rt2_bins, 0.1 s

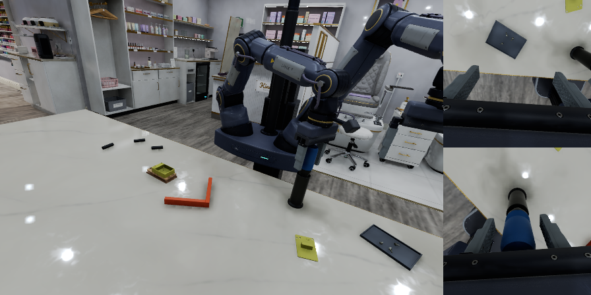R 383 247 910, 0 0 -100, 87 -50 0, 66. L 402 460 1002, 0 0 -100, 0 -100 0, 110. Base. Camera 979 290 1192, -79 -44 -43, -52 85 8

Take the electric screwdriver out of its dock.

0 128 128 128 128 129 128 195 128 128 128 128 128 128 0 128 128 128
